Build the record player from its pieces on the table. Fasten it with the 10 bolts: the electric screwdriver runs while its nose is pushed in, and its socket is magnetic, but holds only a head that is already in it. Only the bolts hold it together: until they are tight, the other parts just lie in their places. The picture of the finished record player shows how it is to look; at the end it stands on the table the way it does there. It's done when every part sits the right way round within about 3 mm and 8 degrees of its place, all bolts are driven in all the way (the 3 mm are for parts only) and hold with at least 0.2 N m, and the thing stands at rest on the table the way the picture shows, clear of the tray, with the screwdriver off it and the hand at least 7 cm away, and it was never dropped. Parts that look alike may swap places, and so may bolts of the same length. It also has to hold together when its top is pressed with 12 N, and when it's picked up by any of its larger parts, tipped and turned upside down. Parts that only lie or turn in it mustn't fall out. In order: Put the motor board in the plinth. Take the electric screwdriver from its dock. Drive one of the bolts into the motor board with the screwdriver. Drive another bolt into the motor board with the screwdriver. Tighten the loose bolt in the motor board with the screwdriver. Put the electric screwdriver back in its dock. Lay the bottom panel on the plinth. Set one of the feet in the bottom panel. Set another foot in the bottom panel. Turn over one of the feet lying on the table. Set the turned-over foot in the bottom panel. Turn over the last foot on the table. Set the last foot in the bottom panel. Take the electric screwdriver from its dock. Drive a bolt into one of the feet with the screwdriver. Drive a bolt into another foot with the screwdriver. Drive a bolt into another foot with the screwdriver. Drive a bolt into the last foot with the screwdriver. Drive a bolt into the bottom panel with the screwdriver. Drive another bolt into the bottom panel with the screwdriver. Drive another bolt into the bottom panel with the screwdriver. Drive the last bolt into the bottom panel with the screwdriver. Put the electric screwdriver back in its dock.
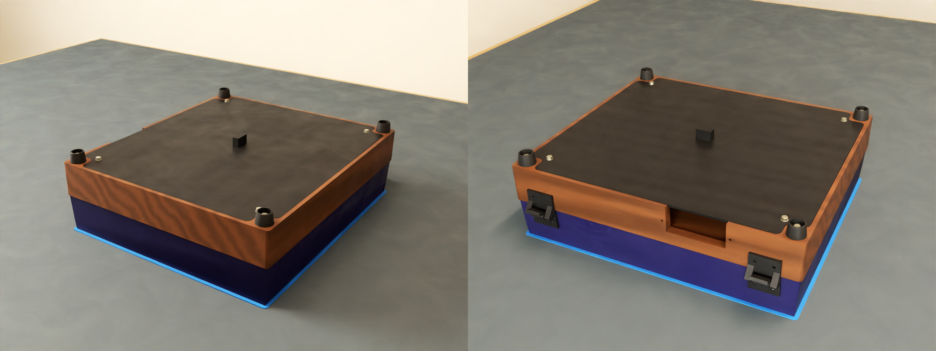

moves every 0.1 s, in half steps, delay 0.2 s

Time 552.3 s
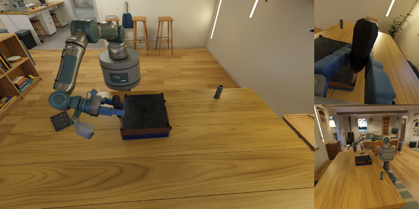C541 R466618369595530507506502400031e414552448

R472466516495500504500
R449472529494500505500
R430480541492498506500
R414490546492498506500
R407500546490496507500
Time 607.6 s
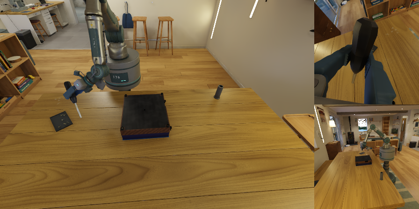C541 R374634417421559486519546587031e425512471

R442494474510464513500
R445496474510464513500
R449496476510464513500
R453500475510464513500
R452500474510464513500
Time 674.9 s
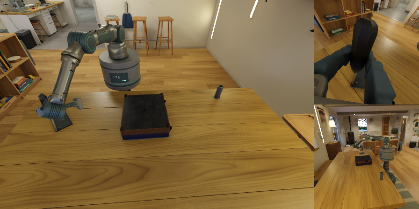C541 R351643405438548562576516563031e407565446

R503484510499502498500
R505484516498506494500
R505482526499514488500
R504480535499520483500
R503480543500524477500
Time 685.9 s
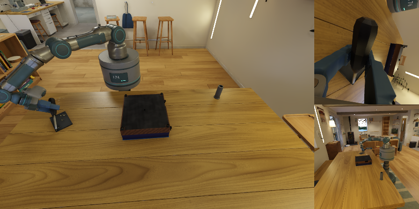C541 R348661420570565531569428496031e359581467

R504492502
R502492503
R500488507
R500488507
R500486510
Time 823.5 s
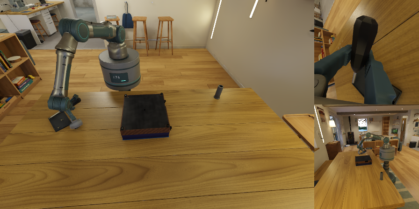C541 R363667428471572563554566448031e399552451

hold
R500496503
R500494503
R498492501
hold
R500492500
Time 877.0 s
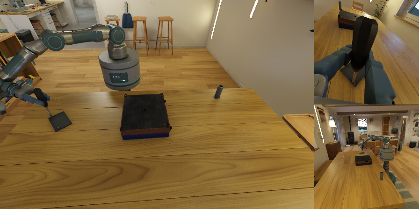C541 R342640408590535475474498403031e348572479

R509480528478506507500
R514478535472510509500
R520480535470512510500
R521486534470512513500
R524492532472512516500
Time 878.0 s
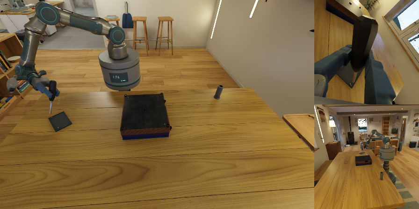C541 R351636420574534443462451422031e350537492

R539524505489512531500
R538528501494510532500
R536534498498508534500
R534536499502508536500
R533540500505504536500
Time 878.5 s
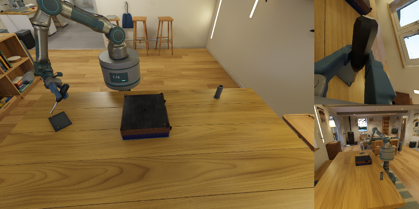C541 R360642421556545431471433432031e358527492

R528544501510502536500
R526546501511498534500
R522544503513496530500
R517540502514496525500
R512530503512498519500
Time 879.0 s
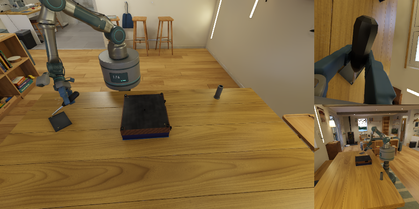C541 R367655420538564433492430429031e366524486

R507520502507498512500
R504510502
R501504502501500502500
hold
hold
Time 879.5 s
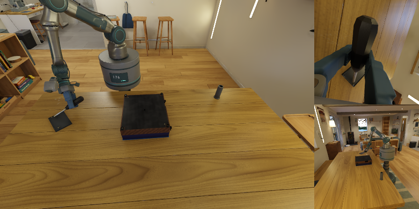C541 R369662420531572439501435424031e369524483

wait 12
R500496503
R497496502
R491496502
R488496501
R488496501
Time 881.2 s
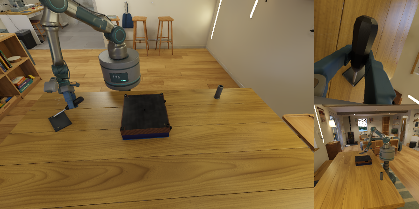C541 R368662420531573439501435424031e368525483

R491496502
R492496499
R493498498502500499500
R493496498
R497496500
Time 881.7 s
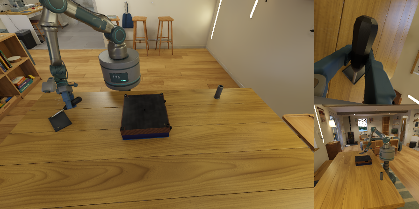C541 R366662419531572439502435424031e367526483

hold
hold
hold
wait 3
R500500503511496504500
R501504504524490512500
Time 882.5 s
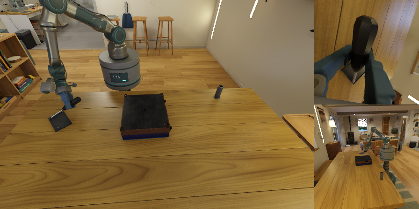C541 R365662419532572439502435424031e367526483

R504506505532486516500
R502506506533484517500
R500506507533484517500
R499506506532484516500
R499506508532484516500
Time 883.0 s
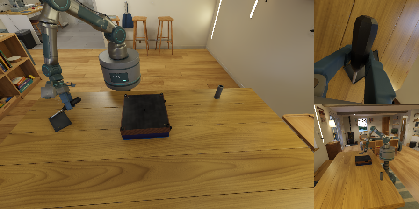C541 R365664420528589464519458411031e375522480

R499504508533484517500
R499504508533484517500
R499504508533482517500
R499502511532482516500
R499502511532482516500
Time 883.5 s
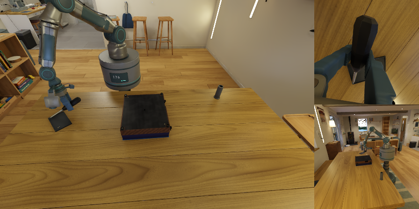C541 R365666422516599495536489407031e382524473

R499502511533482517500
R497502510533482517500
R497500510533482517500
R496500511535482516500
R496500511535482516500
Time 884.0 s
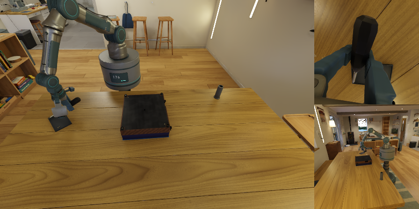C541 R364667424502598522548518414031e388530466

R496500511533482517500
R497498512532482516500
R494498512534482514500
R496496511535482516500
R496496511535484516500
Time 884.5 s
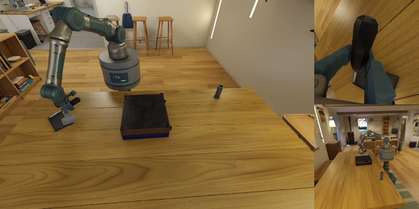C541 R363668426481584550555552434031e395543456

R497496510524488512500
hold
hold
hold
R502496503502500499500
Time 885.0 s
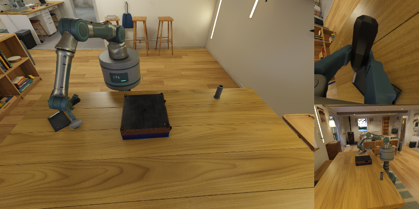C541 R362668428469573561554566449031e399551451

hold
hold
hold
R501494502
R498494501
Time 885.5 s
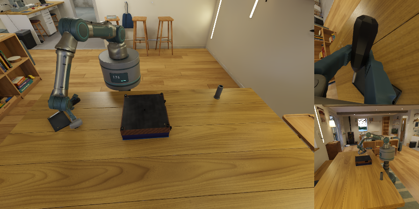C541 R362668428469572562554567449031e399551451

R498492501
R498492501
R501492502
R502490503
R504488505
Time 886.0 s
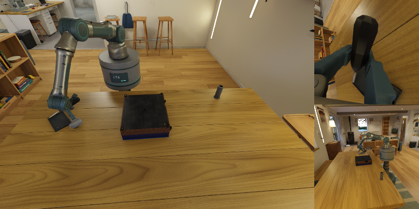C541 R362667428470572562555566449031e399551452

R506488505
R509488508
R510486513
R508486514
R504486512
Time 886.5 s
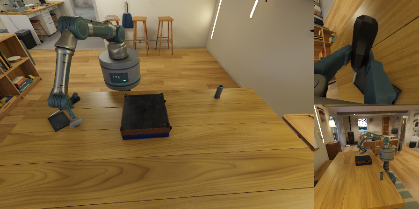C541 R363665429469572562555566449031e400548452

R503490508
hold
hold
hold
hold
hold
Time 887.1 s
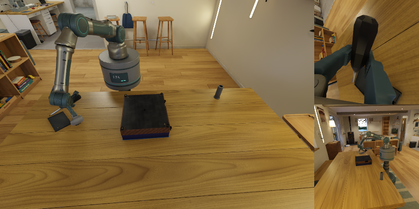C541 R363664431470572562555566449031e400546453

R501496502498500501500
hold
R501494502
hold
hold
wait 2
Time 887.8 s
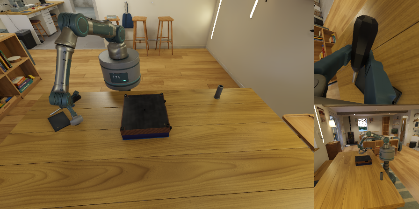C541 R363664431469573561555566449031e400546453

hold
hold
hold
hold
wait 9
R506488501
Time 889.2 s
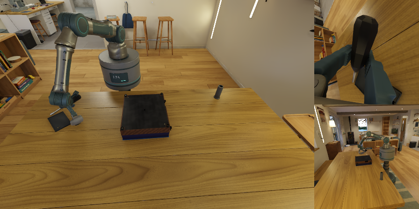C541 R363664431469573561555566449031e400546453

R510480497500502500500
R524466489499506496500
R541456481497510492500
R561448471496516488500
R577444466495520486500
R586440457495522484500
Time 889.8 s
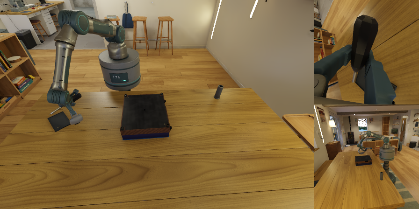C541 R369657428475575562554564445031e402542454

R590438456494524482500
R589440455495524481500
R586442454494526479500
R586444452494526479500
R588442450493526478500
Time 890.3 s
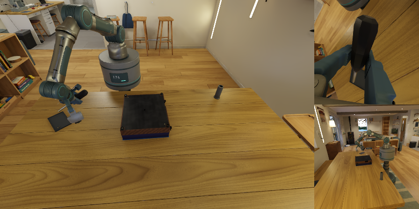C541 R391643416498580561551553432031e407538455

R592442452495524476500
R592442455493524475500
R590444456495524474500
R586444457494526472500
R583448457494526472500
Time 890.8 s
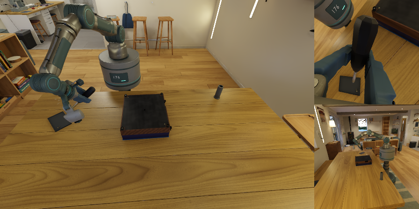C541 R413629404527580553544539419031e410537455

R583452457494526472500
R584456458494524469500
R584460458494522469500
R580464459494524469500
R578468460494524469500
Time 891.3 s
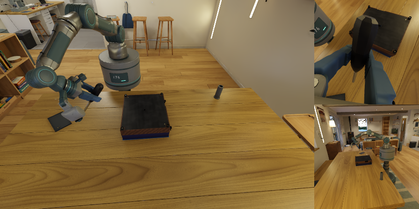C541 R434618392556572541533525409031e411537455

R573472464494522469500
R570474469494522469500
R569480472493522468500
R569484472493520468500
R567492472493518468500
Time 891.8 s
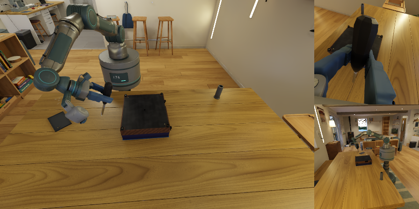C541 R453611383579556524520513403031e413537454

R562498475494518469500
R550506480497516472500
R536512485497512480500
R523516490497508487500
R513514497
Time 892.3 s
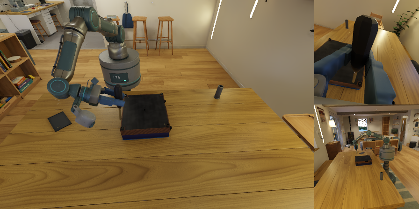C541 R467610376593536510509505401031e415540453

R504506502500502497500
hold
hold
hold
hold
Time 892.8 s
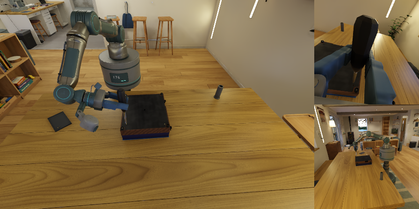C541 R470614375595530507506503400031e416543451

hold
hold
hold
hold
hold
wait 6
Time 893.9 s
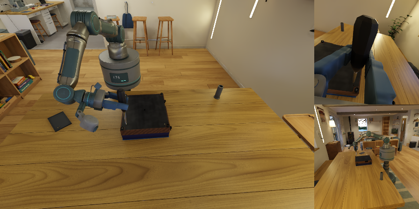C541 R470614375595530507506503400031e416544451

hold
hold
hold
hold
hold
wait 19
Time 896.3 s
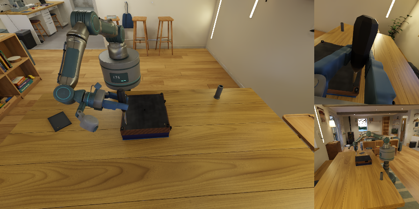C541 R470614375595530507506503400031e416544451

R498498501
R496502498
R493506498
R494508499
R496506501
R500502503
hold
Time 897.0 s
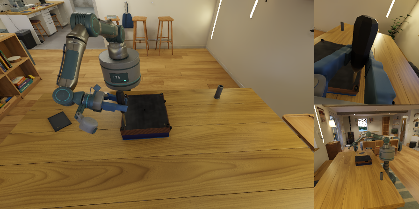C541 R469616374595530507506503400031e415546450

hold
hold
hold
hold
hold
R498498501
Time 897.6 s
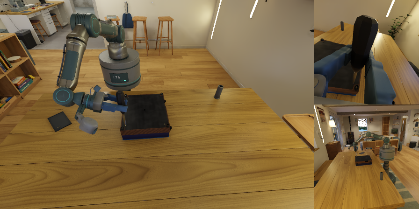C541 R469616374595530507506503400031e415546450

R500500500
R500500500
R501500502
R500500503
R500500503
R500500503
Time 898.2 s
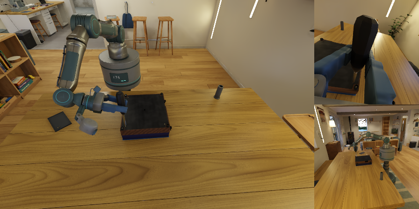C541 R469617374595530507506503400031e415547450

hold
R501500504
hold
R501500502
R500500500
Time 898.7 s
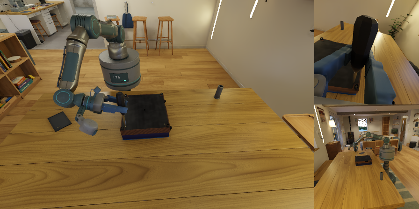C541 R469618374595530507506503400031e415547450

hold
R500500503
hold
R500500503
hold
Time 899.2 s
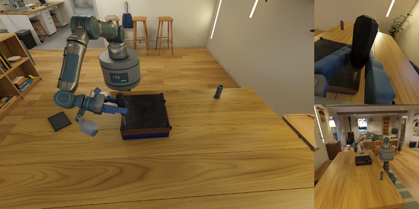C541 R469619374595530507506503400031e415548449

R500496503
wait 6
R501498502
R502502503
R502506503
R501508504
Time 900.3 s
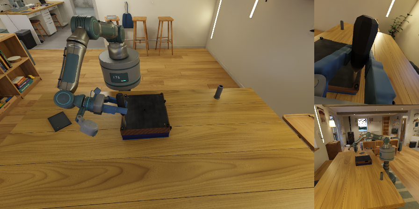C541 R469619373595529507506504400031e415549449

R500508503
R500508503
hold
R502504503498500501500
hold
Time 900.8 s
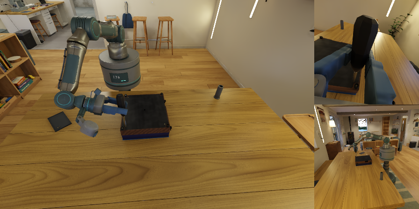C541 R469620373595529507506504400031e415550449

hold
R500504503
hold
hold
hold
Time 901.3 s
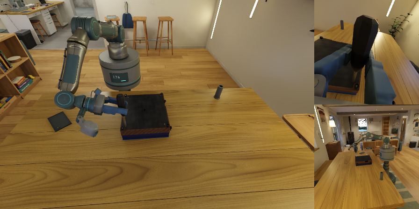C541 R469620374595529507506504400031e415549449

hold
hold
hold
hold
R501504504
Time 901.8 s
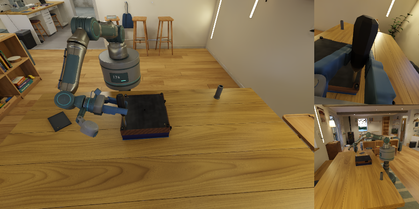C541 R469620374595529507506504400031e415550449

R502506503
hold
hold
hold
hold
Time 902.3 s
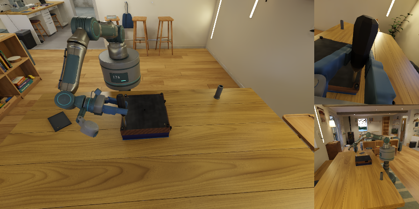C541 R469621374595530507506504400031e415550449

hold
R501504504
hold
hold
hold
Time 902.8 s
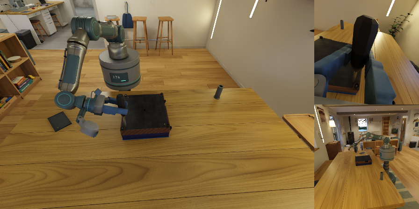C541 R469621374595530507506503400031e415549449

R501506502
hold
hold
R501502504
R501504504
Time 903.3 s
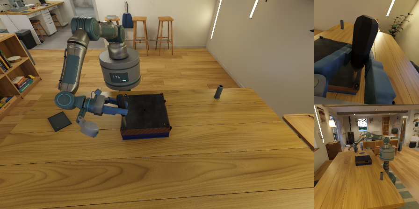C541 R469621373595530507506504400031e415550449

hold
hold
hold
hold
hold
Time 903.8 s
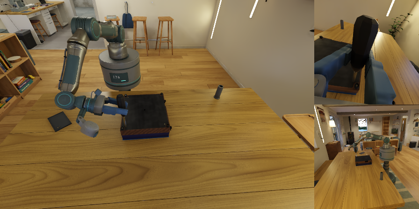C541 R469621374595530507506503400031e415550449

hold
R502506503
hold
hold
hold
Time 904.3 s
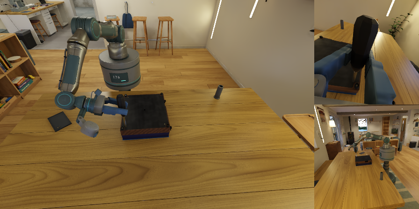C541 R469621374595530507506503400031e415550449

hold
hold
hold
R501504502
hold
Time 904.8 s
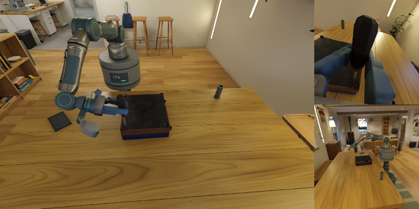C541 R469621374595530508507503400031e415551449

hold
hold
hold
hold
hold
